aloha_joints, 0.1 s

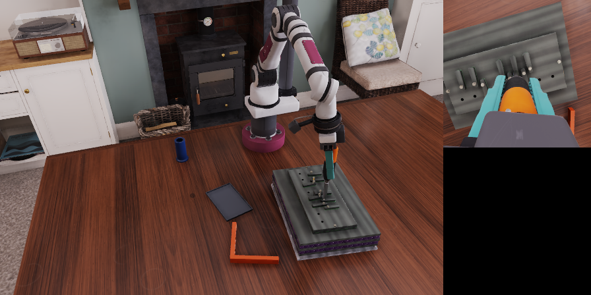R joints 2 30 85 -10 72 -89, 463 24 964, 8 16 -98, 89 -45 0, 30. Camera 1127 -416 1604, -79 17 -59, 25 97 -5
[0.030, 0.526, 1.481, -0.166, 1.251, -1.559, 0.37]

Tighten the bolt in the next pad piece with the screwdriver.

[0.030, 0.528, 1.485, -0.164, 1.244, -1.558, 0.00]
